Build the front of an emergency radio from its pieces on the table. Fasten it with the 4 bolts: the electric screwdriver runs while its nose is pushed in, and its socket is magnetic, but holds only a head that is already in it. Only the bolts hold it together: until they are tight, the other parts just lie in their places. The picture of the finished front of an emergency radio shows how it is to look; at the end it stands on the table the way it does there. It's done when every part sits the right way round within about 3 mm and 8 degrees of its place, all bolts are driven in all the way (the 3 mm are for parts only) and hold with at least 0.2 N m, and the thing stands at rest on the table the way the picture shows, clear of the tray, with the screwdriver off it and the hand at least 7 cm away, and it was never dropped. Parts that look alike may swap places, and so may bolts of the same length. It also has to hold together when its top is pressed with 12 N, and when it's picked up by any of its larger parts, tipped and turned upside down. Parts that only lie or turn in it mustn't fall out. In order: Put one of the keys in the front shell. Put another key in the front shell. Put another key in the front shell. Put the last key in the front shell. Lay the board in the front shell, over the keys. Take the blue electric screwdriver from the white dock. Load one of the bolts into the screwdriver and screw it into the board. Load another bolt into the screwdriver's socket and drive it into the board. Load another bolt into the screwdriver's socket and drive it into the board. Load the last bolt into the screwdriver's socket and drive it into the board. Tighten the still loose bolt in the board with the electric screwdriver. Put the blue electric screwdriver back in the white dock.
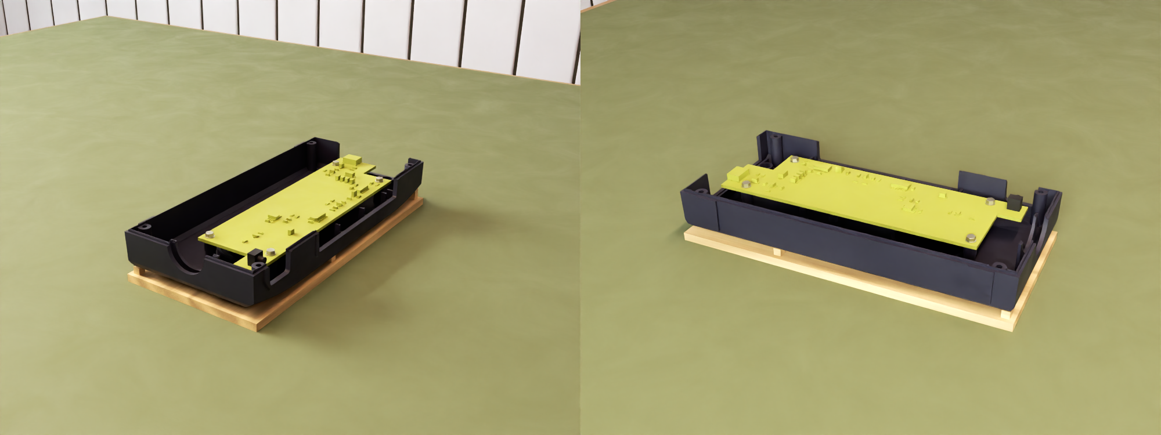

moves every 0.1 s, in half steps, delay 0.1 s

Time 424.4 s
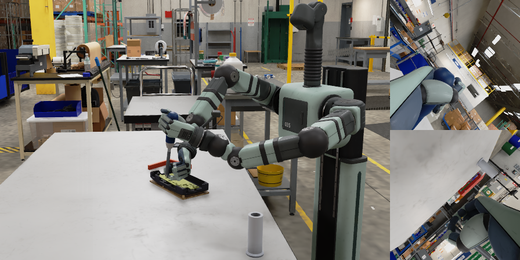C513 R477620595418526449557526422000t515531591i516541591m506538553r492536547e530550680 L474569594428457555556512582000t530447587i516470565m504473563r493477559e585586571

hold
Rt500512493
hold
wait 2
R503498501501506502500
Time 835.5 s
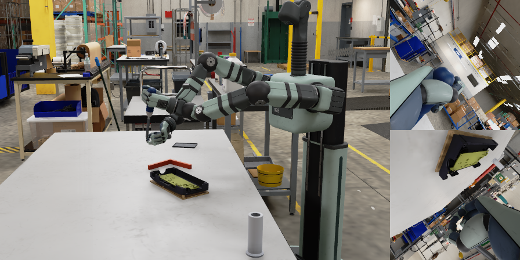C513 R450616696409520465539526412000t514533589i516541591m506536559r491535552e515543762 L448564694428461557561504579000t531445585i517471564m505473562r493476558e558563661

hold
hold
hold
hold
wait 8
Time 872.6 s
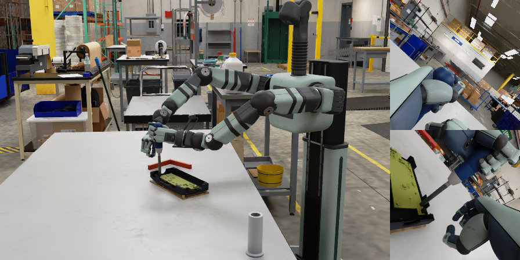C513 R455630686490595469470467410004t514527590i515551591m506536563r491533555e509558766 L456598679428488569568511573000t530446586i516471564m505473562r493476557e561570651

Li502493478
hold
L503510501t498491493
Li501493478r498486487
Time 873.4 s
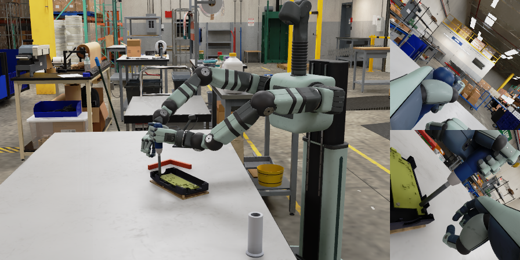C513 R455630686490595469470467410004t514527590i515551591m506536563r491533555e509558766 L456599679428488569568511573000t531445585i517471564m505473562r493476557e561571651

hold
Lt498492495
L503510501
hold
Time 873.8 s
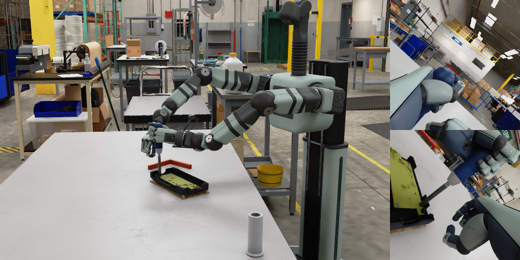C513 R455630686490595469470467410004t514527590i515551591m506536563r491533555e509558766 L456599679428488568567511573000t531445585i517471564m505473562r493476558e561571651

hold
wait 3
Lt497491495
hold
hold
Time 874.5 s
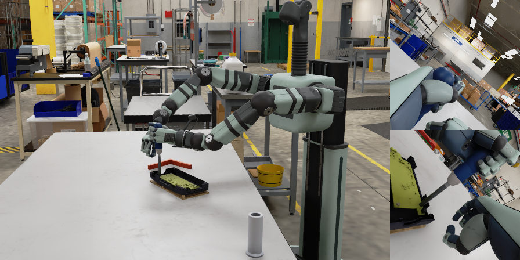C513 R455630686490595469470467410004t514527590i515551591m506536563r491533555e509558766 L456599679428488569568511573000t531445586i517471564m505473562r493476558e561571651

Li500493478
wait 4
Li501493478
hold
L504506500
L506502499
L505500496
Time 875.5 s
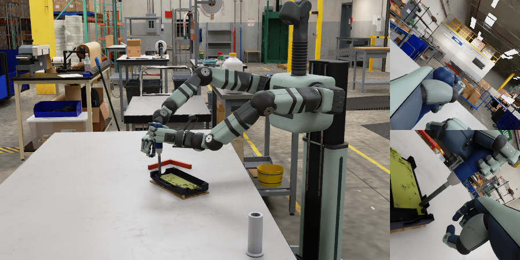C513 R455630686490595469470467410004t514527590i515551591m506536563r491533555e509558766 L456599679428488569568511573000t531446586i516471564m505473562r493476558e561571651

L503500492505500502500
L506500479514500502500
L507500463523502502500
L505500451530502503500
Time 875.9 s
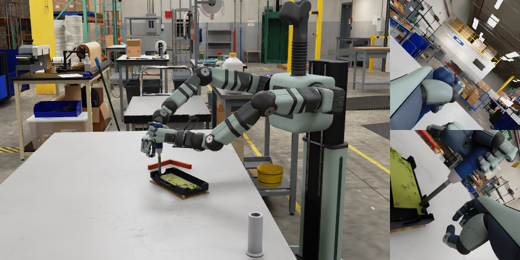C513 R454630686490595469470467410004t514527590i515551591m506536563r491533555e509558766 L456598676428483568568507573000t531446586i516471564m505473562r493476558e561571650

L505502442537500502500
L507506437538500501500
L507512437538500501500
L506512448532500502500t497490493
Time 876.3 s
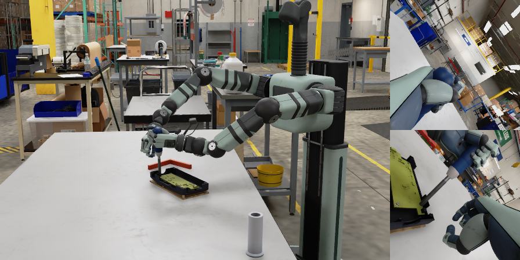C513 R454630686490595469470467410004t514527590i515551591m506536563r491533555e509558766 L457597664429465561568488572000t531446586i516471564m505473562r493476558e564576645

L505512460525500501500
L503506474516500501500
L503500488509500500500
L503494496
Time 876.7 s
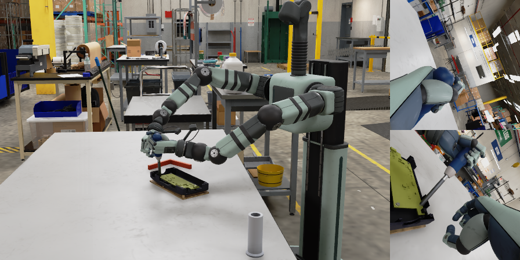C513 R454630685490595469470467410004t514527590i515551591m506536563r491533555e509558766 L457599655429455554568476569000t530445586i516471564m505473562r493476558e566582643

L503490501
Lt498491494
hold
L504494500
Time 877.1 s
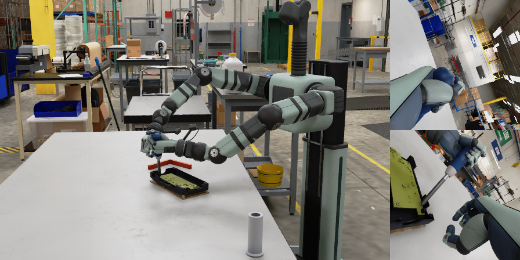C513 R454630685490595469470467410004t514527590i515551591m506536563r491533555e509558766 L457598655429455554568475569000t530445586i516471564m505473562r493476558e566581642

Lr498486486
hold
hold
hold
hold
hold
hold
hold
hold
hold
Lr499486487
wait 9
Li502493478
hold
hold
Li501493478
hold
hold
hold
hold
hold
Lr498486486
hold
hold
hold
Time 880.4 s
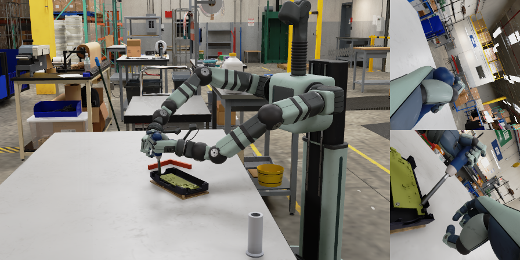C513 R454631685490595469470468410004t514527590i515551591m506536563r491533555e509558766 L457598655429455554568476569000t531445586i516471564m505473562r493476557e566581642

hold
hold
hold
hold
hold
hold
hold
Lr499486487
hold
hold
hold
hold
hold
hold
Li500493478
hold
hold
hold
Li501493478
hold
hold
Lr498486487
hold
hold
hold
hold
hold
hold
hold
hold
hold
hold
hold
hold
hold
hold
hold
hold
hold
Lt497491494
hold
Li502493478
hold
hold
Li501493478
Lr499486486
hold
hold
hold
hold
hold
hold
hold
hold
hold
hold
Lr498486487
hold
hold
hold
hold
hold
Lt498491494
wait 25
R503492501 L503494501
R504482500 L503488501
R504462500 L503478505498500501500
R503444501 L503470512494500501500
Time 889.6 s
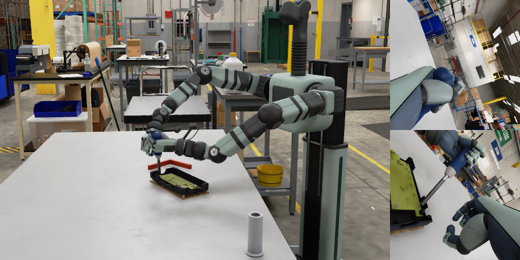C513 R455628685490595469470467410004t514527590i515551591m506536563r491533555e509557766 L457597655429455554568476569000t531445586i516471564m505473562r493476557e566581642

R501424502 L504464522487500500500
R501414502 L504460531479500499500
R503414501e512464510 L503460543473500500500
R503426501 L504460549469500500500
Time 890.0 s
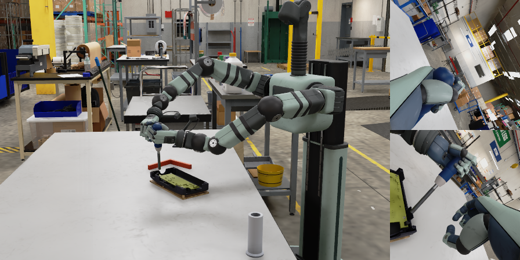C513 R454612685490595469470467410004t514527590i515551591m506536563r491533555e511548768 L457590660429461559568484571000t531445586i516471564m505473562r493476557e566574642

R503444501 L504462554466500499500
R503464501 L502462555466500499500
R504480500 L503466552468500498500
L503470543472500498500r499486486
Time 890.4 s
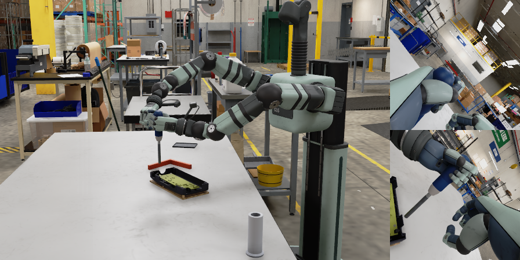C513 R454602685490595469470467410004t514527590i515551591m506536563r491533555e513542770 L457583672429476566568501573000t531445586i516471564m505473562r493476557e565563645

L502478532479500499500
R503498501 L502484521487500500500
L503490512493500499500
L504494505496500500500
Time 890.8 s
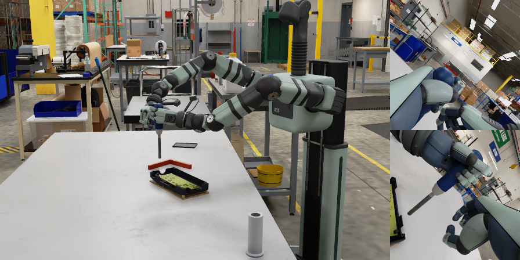C513 R454601685490595469470467410004t514527590i515551591m506536563r491533555e514541770 L457580678429486569568511573000t531445586i516471563m505473562r493476557e565556648

L503496501
hold
Li500493478
hold
Lr498486487 B499503500
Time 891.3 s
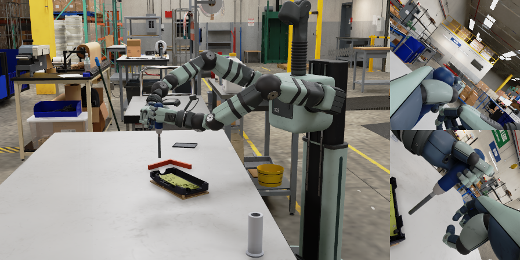C513 R454602685490595469470467410004t514527590i515551591m506536563r491533555e514541770 L457579679429487569568512572000t531445586i516471563m505473562r493476557e564556648

Li501493478 B497512500
B494524500
B490536500
R512494492501500502500 B488546500
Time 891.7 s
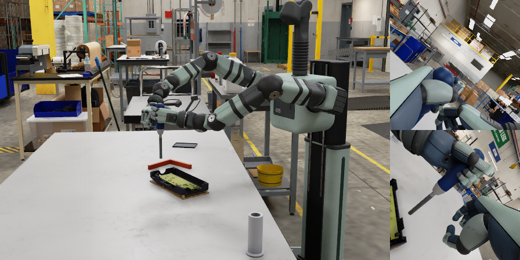C513 R457602683490594469469467411004t514527590i515551591m506536563r491533555e517541766 L459580676429487569568512572000t531445586i516471563m505473562r493476557e568556644

B486554500
B484559500
B483562501
B484562501
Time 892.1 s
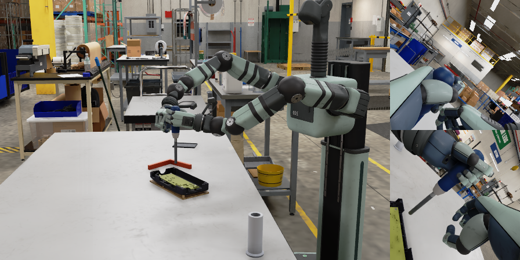C513 R473601664490595469470467410004t514527590i515551591m506536563r491533555e533541749 L475579657429486569568512572000t531445586i516471563m505473562r493476557e583556626

B485560500
B486555500
R501500502 B487549500
Lr499486487 B489539500
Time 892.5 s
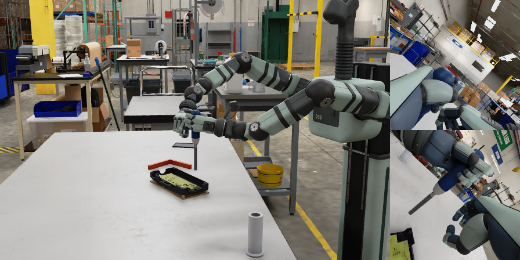C513 R491601644490595469470467410004t514527590i515551591m506536563r491533555e550541729 L493579637429486569568512573000t531445586i516471563m505473562r493476557e601556606

B492528500
B496516500
hold
hold
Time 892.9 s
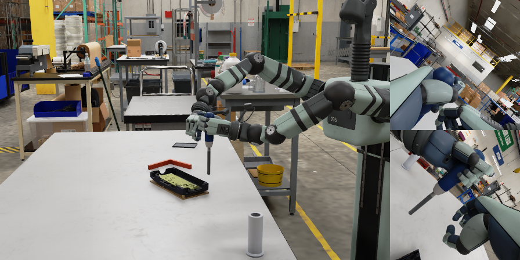C513 R500601633489595469470468410004t514527590i515551591m506536563r491533555e559541719 L503579626429486569568512573000t531445586i516471563m505473562r493476558e610556597

hold
hold
hold
hold
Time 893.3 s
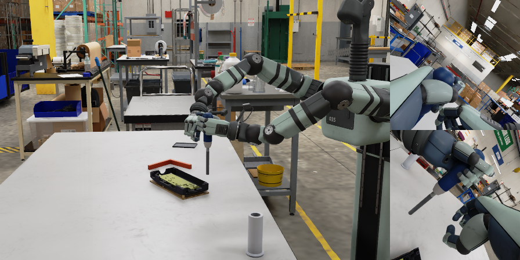C513 R499602634490594469470467411004t514527590i515551591m506536563r491533555e559541719 L501580628429487569568512572000t531445586i516471563m505473562r493476558e610556597

hold
L503498501
hold
hold
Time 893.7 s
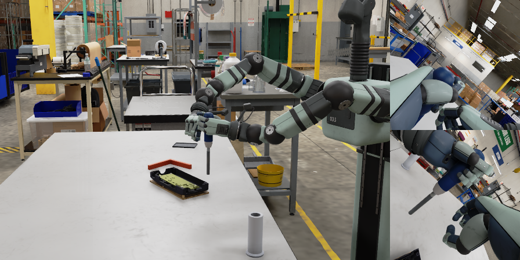C513 R499602634490595469470467410004t514527590i515551591m506536563r491533555e559541719 L502579627429487569568512572000t531445586i516471563m505473562r493476558e610556596

hold
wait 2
L504496498i502493478r498486487
L507494488500498500500
L513490471500496500500
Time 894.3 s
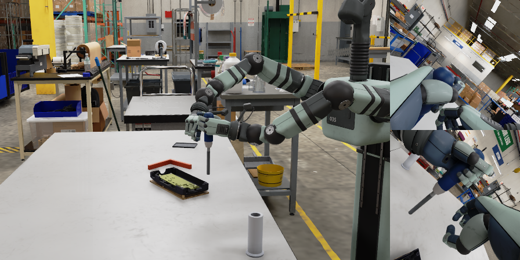C513 R499602634490595469470467410004t514527590i515551591m506536563r491533555e559541719 L502579627429487569568512573000t531445586i517471563m505473562r493476558e610556596

L517482452499492498500i501493478
L521476434499490498500
L525474419498486501500
L528476411498486501500
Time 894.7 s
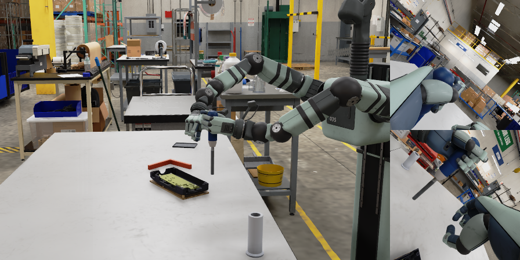C513 R499601634490594469470467410004t514527590i515551591m506536563r491533555e559541719 L505576615424487564563511577000t531445586i517471563m505473562r493476558e614552591

L531476405500486500500
L534476406500484500500
L534480406500484500500
L532480406500484500500
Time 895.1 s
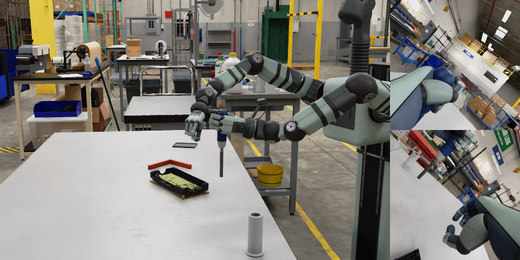C513 R499602634490595469470467410004t514527590i515551591m506536563r491533555e559541719 L511571594417486555554512584000t531445586i516471563m505473562r493476558e622549583

L531484405499484498500
L531484405499486498500
L530488405500486500500
L529490408500484500500r498486486
